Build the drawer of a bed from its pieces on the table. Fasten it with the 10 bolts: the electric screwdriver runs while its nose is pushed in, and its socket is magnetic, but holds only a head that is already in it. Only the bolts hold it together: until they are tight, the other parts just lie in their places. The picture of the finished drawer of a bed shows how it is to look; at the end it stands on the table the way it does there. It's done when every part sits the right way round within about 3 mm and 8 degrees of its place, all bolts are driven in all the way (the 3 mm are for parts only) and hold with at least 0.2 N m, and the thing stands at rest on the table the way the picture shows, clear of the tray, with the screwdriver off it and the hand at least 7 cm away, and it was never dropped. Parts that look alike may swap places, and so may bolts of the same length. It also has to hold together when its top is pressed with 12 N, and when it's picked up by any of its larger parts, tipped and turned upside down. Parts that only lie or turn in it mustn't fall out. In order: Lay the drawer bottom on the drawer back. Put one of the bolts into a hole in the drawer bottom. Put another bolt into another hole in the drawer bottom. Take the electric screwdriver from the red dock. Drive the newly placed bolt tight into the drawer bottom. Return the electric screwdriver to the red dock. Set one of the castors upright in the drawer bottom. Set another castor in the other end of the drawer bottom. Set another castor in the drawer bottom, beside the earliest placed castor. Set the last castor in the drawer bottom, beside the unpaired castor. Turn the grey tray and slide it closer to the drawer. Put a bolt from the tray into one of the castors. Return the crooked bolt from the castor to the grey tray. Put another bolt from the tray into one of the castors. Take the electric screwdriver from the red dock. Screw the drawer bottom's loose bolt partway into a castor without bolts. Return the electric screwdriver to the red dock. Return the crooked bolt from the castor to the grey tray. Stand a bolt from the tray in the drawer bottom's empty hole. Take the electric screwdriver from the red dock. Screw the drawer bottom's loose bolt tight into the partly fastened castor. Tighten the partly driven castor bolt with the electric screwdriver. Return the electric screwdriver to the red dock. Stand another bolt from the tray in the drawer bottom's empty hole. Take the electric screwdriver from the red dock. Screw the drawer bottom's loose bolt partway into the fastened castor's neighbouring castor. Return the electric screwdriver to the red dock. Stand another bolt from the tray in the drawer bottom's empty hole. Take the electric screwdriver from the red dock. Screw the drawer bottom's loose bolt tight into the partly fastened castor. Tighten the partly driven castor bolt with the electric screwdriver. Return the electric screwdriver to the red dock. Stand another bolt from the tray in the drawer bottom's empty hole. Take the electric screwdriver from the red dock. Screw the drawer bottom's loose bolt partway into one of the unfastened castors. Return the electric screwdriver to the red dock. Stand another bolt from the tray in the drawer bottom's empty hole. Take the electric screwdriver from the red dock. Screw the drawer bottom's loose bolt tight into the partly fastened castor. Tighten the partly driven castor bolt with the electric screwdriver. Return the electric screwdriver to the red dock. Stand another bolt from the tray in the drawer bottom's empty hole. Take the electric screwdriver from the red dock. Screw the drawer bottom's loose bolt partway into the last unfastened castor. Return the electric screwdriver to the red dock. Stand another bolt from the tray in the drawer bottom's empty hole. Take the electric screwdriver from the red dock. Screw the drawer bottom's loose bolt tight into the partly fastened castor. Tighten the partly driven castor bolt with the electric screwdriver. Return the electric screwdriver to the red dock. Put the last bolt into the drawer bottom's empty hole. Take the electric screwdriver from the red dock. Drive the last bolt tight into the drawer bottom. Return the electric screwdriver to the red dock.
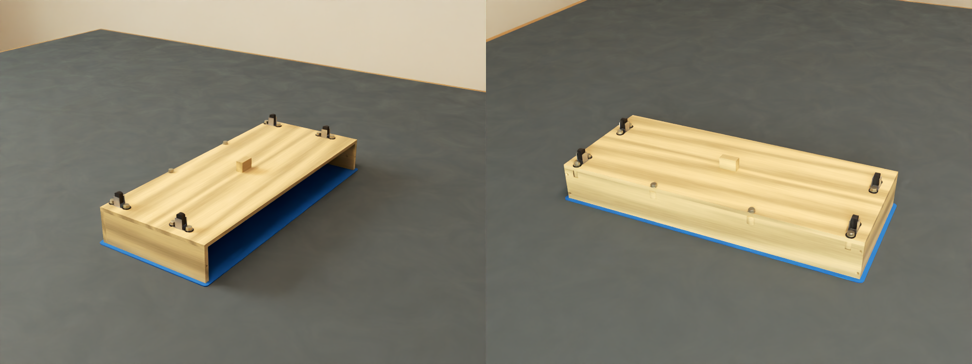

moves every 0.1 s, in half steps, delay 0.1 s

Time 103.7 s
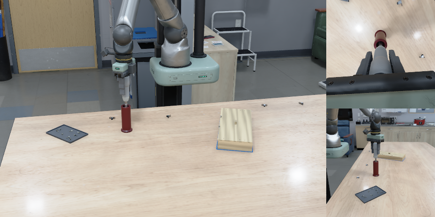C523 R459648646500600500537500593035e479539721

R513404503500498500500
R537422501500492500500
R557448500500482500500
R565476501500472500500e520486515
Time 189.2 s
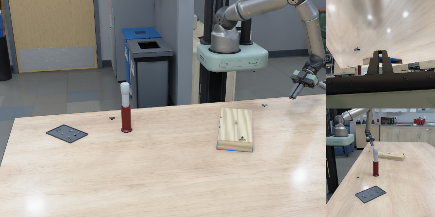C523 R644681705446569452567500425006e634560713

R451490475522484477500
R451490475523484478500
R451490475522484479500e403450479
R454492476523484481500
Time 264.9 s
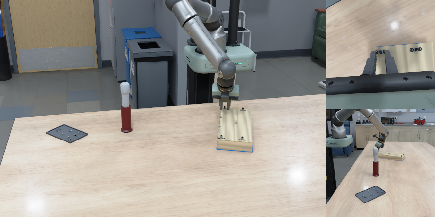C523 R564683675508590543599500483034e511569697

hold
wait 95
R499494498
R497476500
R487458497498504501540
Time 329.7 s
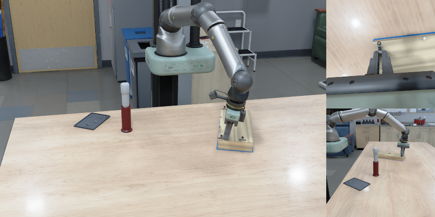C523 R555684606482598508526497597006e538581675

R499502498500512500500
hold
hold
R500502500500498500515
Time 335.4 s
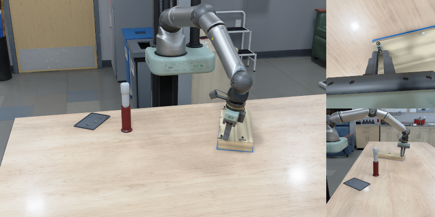C523 R555684606482598508530497595011e538582675

hold
hold
hold
hold
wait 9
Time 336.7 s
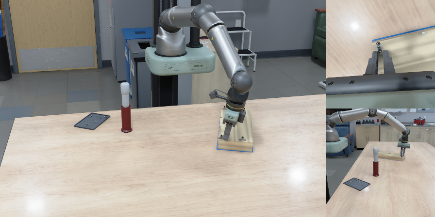C523 R555684606482598508530497595011e538582675

hold
hold
hold
hold
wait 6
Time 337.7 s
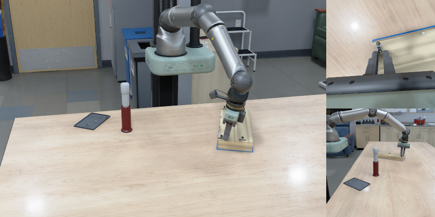C523 R555684606482598508530497595011e538582675

hold
hold
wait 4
R500500500
R500484500
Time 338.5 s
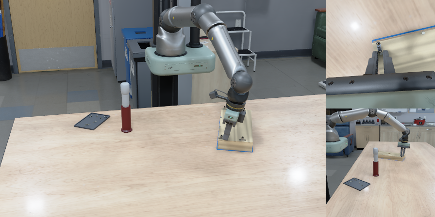C523 R555684606482598508530497595011e538582675

R496464501500500500540
R479448509499498498540
R457442517499494498531
R439442524499488498500
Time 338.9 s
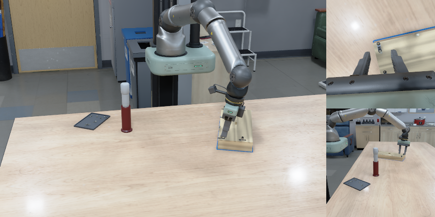C523 R552675607483598508529498596051e534570677

R430448529499482496500
R423454532499480496500e439420527
R420458535499480496500
R418462536501480494500
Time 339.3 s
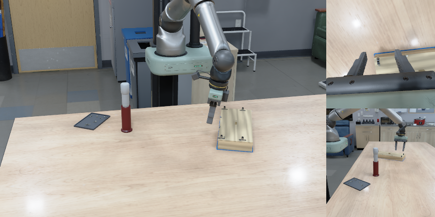C523 R536664613485599504516498599060e522552683

R418464536501480494500
R417466535499480496500
R417468535499480496500
R417468535501480494500
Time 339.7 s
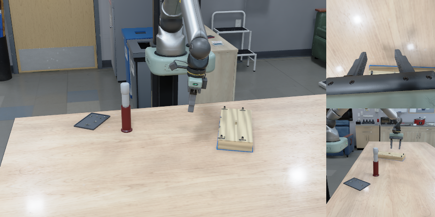C523 R518656621488599501500499600060e510540691

R416468536501480494500
R416468536501480494500
R417466535501480494500
R416466536502480496500
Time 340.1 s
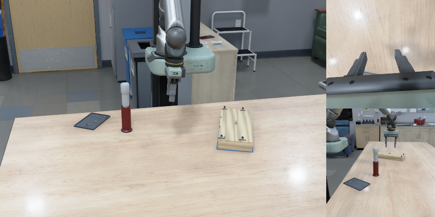C523 R499649629493600499484500599060e497532700

R415468539502480496500e446476545
R417468537502480496500
R417468535501480494500
R419470533501482494500
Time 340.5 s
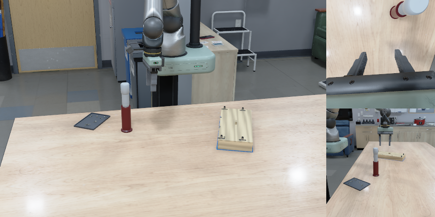C523 R481642637496600499469500595060e487527710

R419474533502484496500
R429478530503486497500
R442486527502492499500
R458498519
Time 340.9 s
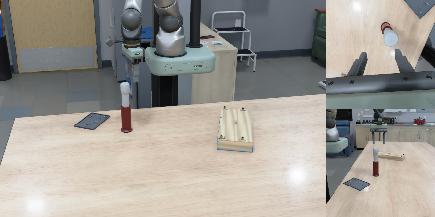C523 R464636644499600500458500591060e480525716

R473508512500500500500
R488510505
hold
hold
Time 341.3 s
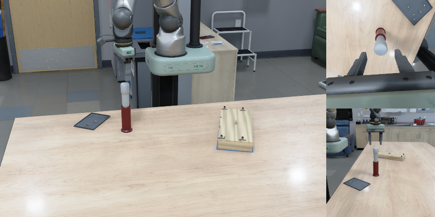C523 R459637646500600500458500591060e479525716

R500500500
hold
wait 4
R500512500500500500496
R498530501
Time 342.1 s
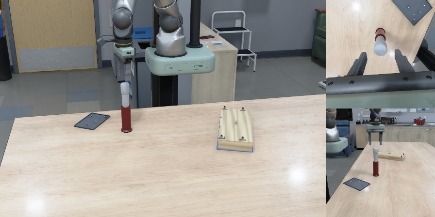C523 R459638646499600500458500591059e479525716

R498550501
R498566501e477526472
R500570500
R500564500
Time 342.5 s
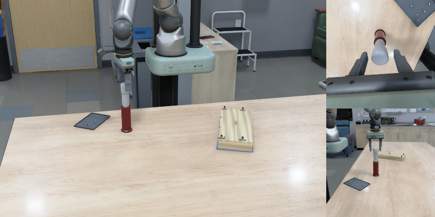C523 R459652646499600500458500591056e474531710

R502552499
R500540500
R500526500
hold
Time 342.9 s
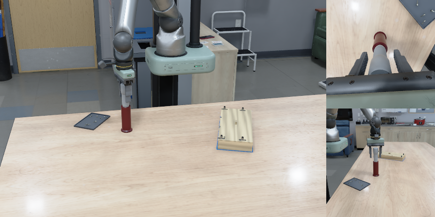C523 R459661646499600500458500591056e473535705

hold
R500500500500500500460
R500500500500500500460
R500500500500500500460
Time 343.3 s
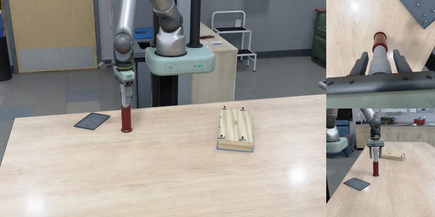C523 R459661646499600500458500591036e473535705

R500500500500500500490
R500500500500500500490
R500500500500500500490
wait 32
R498496501
R498478501
R497454500
R500428497
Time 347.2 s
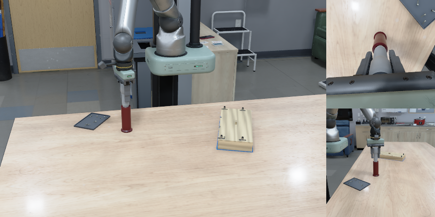C523 R459658646499600500458500591035e474533708

R502414496
R503404497
R507402496502498499500
R527416488502496499500e520476530
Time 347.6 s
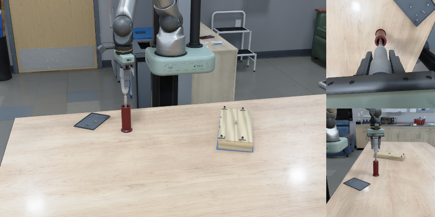C523 R459639645499600500457500590035e479525716

R549440478500492500500
R571472467500484500500
R585494458500476500500
R591508456500472500500
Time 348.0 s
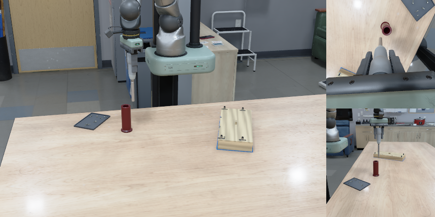C523 R469628641500600500451500587035e483523718

R591510456500470500500
R591510456500470500500
R592512458499472498500
R589514460499472498500
